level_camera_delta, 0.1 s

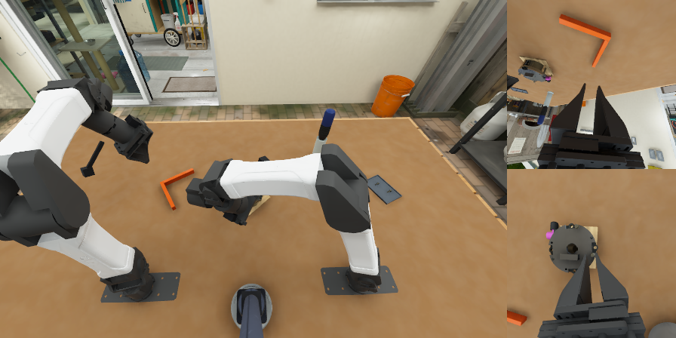R 5 544 374, 28 86 42, 84 -1 -54, 14. L -337 459 444, 38 87 33, -65 -1 76, 21. Camera 1403, 0 75 66, 100 0 0

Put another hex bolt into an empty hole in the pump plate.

R506494501499502500505 L500500500
